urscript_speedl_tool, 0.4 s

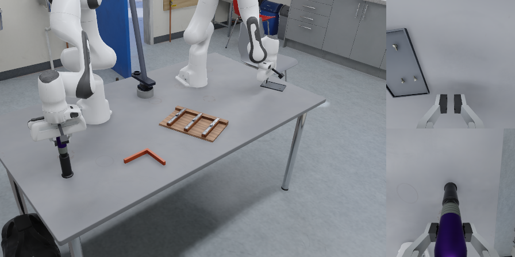R -485 816 1151, 0 100 0, -88 0 -48, 35. L 488 918 2011, 0 100 -1, -57 -1 -82, 10. Camera 986, 2 54 84, 100 -4 0

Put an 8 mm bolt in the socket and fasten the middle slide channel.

speedl(in_tool([0.000, 0.000, 0.000, 0.00, 0.00, 0.00]), a=5) # right
rq_move(255) # right
speedl(in_tool([0.009, -0.198, 0.023, 0.01, 0.00, -0.50]), a=5) # left
rq_move(224) # left
